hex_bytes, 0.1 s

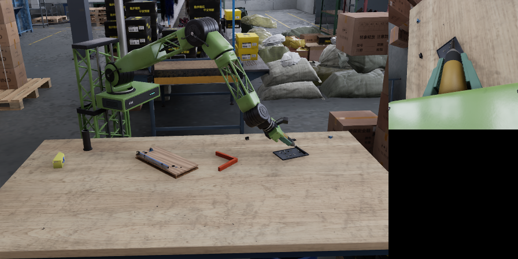R 427 757 1735, 71 66 26, 10 27 -96, 34. Base. Camera 845, -1 37 93, 100 3 0

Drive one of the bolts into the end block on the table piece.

7E980B7FE820838946C70800800800
